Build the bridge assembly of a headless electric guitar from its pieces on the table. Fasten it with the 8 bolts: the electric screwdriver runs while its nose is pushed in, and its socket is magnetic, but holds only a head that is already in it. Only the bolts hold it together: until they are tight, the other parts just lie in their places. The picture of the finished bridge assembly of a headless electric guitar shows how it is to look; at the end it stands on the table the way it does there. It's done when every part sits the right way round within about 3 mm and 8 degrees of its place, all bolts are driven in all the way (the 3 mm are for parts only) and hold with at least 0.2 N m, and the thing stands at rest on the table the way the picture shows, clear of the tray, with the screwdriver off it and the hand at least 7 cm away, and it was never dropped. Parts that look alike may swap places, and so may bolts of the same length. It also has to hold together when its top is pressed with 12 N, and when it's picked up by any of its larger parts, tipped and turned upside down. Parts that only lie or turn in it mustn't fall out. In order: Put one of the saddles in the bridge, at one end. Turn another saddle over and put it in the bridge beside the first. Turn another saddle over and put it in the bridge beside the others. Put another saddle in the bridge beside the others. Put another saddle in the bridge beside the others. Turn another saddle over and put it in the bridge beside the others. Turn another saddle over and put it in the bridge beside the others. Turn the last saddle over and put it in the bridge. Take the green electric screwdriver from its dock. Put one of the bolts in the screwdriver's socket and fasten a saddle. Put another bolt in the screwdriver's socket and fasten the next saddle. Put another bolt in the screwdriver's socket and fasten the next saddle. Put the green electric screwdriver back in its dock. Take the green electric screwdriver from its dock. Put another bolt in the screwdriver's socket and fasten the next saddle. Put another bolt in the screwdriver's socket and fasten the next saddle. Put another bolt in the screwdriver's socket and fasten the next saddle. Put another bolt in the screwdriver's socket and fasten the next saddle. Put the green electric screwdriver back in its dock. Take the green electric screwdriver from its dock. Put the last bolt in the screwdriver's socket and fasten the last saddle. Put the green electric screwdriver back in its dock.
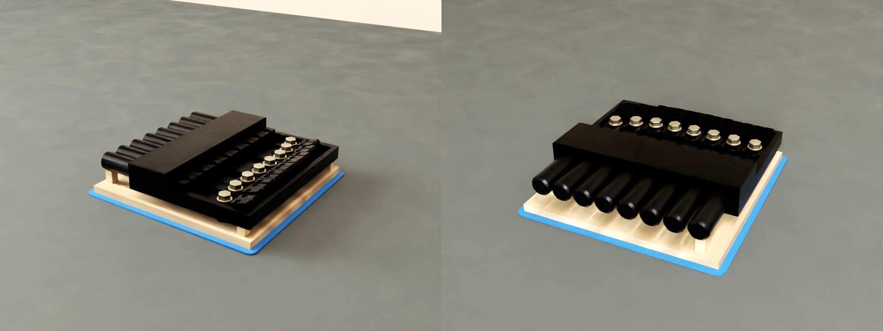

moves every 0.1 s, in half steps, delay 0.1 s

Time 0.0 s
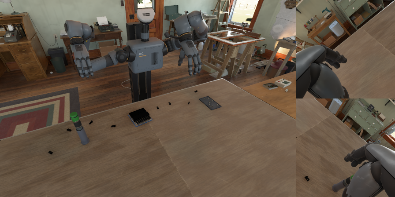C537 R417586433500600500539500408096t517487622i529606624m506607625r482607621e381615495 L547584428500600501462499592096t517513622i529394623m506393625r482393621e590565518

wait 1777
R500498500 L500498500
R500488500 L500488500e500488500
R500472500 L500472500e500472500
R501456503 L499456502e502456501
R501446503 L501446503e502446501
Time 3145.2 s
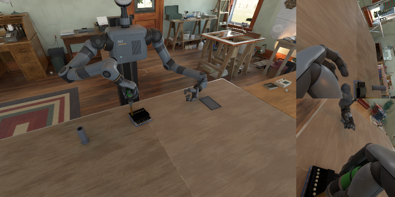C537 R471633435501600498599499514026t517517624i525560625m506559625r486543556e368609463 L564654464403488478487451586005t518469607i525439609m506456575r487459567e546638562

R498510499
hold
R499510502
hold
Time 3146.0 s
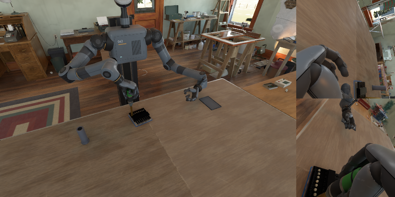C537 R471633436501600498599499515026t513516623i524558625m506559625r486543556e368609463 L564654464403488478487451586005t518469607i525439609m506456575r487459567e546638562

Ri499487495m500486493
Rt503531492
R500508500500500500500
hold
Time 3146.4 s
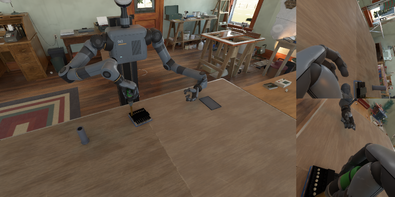C537 R471633435501600498599500514026t518516624i525559625m506558625r486543556e368609463 L564654464403488478487451586005t518469607i525439609m506456575r487459567e546638562

hold
hold
Ri499485494
hold
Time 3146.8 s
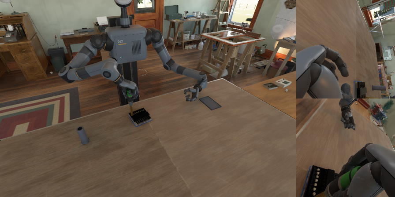C537 R471633435501600498599500514026t518516624i525560625m506559625r486543556e368609463 L564654464403488478487451586005t518469607i525439609m506456575r487459567e546638562

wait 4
Rt502531492
hold
R497506501
R497500501
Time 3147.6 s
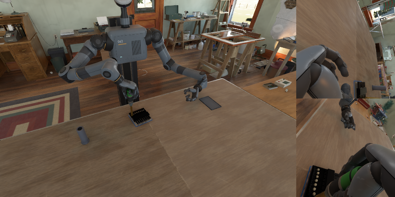C537 R471633435501600498599500514026t517516624i525559625m506559625r486543556e368609463 L564654464403488478487451586005t518469607i525439609m506456575r487459567e546638562

R498496499i499486495
R500492500
R500486500
R500476500
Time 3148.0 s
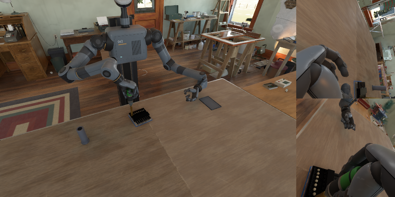C537 R471632435500600499599500514026t517516624i525560625m506559625r486543556e368609463 L564654463403488478487450586005t518469607i525439609m506456575r487459567e546638562

R499464502
R501460503
R500468500
R501484498
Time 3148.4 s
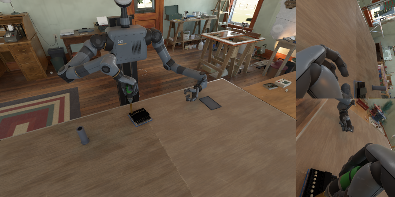C537 R471625435501600498599499514026t517516624i525560625m506559625r486543556e369607461 L564654464403488478487450586005t518469607i525439609m506456575r487459567e546638562

hold
hold
R499498502
hold
hold
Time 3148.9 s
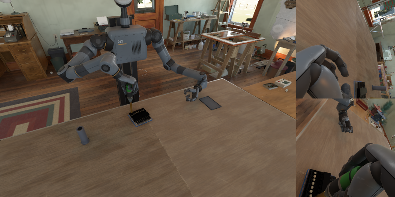C537 R471624435501600498599499514026t517516624i525560625m506559625r486543556e369606461 L564654463403488478487450586005t518469607i525439609m506456575r487459567e546638562

Rt502530493
hold
hold
hold
hold
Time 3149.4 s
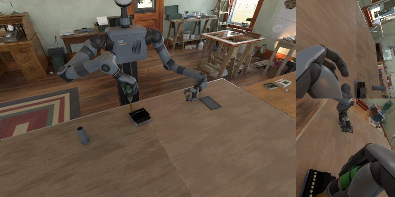C537 R471624435501600498599499514026t517516624i525560625m506559625r486543556e369606461 L564654463403488478487450586005t518469607i525439609m506456575r487459567e546638562

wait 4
Rt503531493
hold
hold
hold
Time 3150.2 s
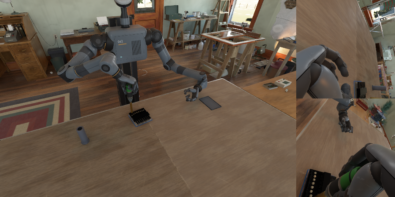C537 R471624435501600498599499514026t517516624i525560625m506559625r486543556e369606461 L564654463403488478487450586005t518469607i525439609m506456575r487459567e546638562

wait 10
Rt504531492
hold
hold
hold
hold
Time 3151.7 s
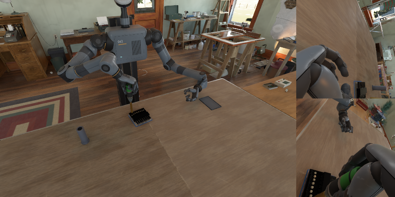C537 R471624435501600498599499514026t517516624i525560625m506559625r486543556e369606461 L564654463403488478487450586005t518469607i525439609m506456575r487459567e546638562

Rt502530492
Ri499485494
hold
hold
hold
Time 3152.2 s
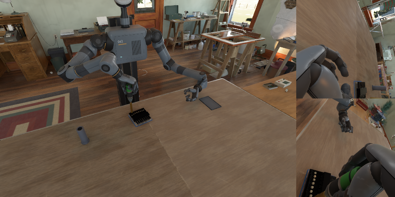C537 R471624435501600498599499514026t517516624i525560625m506559625r486543556e369606461 L564654463403488478487450586005t518469607i525439609m506456575r487459567e546638562

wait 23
Ri499486495
hold
hold
hold
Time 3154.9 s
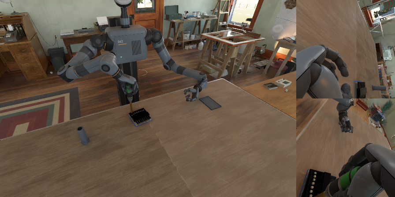C537 R471624435501600498599499514026t517516624i525560625m506559625r486543556e369606461 L564654463403488478487450586005t518469607i525439609m506456575r487459567e546638562

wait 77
Ri499485494
hold
hold
hold
Rt503530492
hold
hold
hold
hold
hold
hold
hold
hold
hold
hold
hold
hold
hold
hold
hold
hold
hold
hold
hold
hold
hold
hold
hold
hold
Rm500485492
hold
hold
hold
hold
hold
hold
hold
hold
hold
Ri499486495
hold
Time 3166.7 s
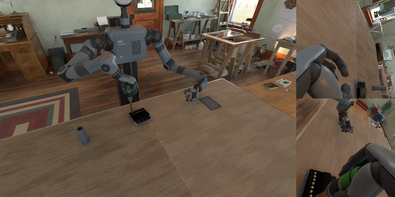C537 R471624435501600498599499514026t517516624i525560625m506559625r486543556e369606461 L564654463403488478487450586005t518469607i525439609m506456575r487459567e546638562

hold
hold
hold
hold
hold
hold
hold
hold
hold
hold
hold
hold
hold
hold
hold
hold
hold
hold
hold
hold
hold
hold
hold
hold
hold
hold
hold
hold
hold
hold
hold
hold
Rt503530493
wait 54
Ri499485494
hold
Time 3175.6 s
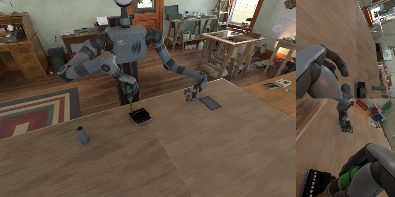C537 R471624435501600498599499514026t517516624i525560625m506559625r486543556e369606461 L564654463403488478487450586005t518469607i525439609m506456575r487459567e546638562

hold
hold
Ri499486495
hold
hold
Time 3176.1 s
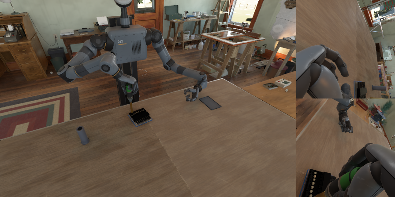C537 R471624435501600498599499514026t517516624i525559625m506559625r486543556e369606461 L564654463403488478487450586005t518469607i525439609m506456575r487459567e546638562

hold
hold
hold
Rt502531492
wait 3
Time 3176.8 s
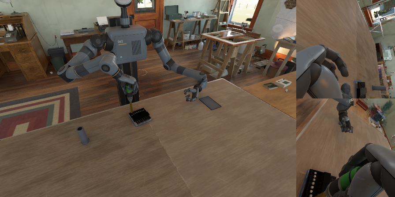C537 R471624435501600498599499514026t516516624i525559625m506559625r486543556e369606461 L564654463403488478487450586005t518469607i525439609m506456575r487459567e546638562

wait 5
Rt504530492
hold
hold
hold
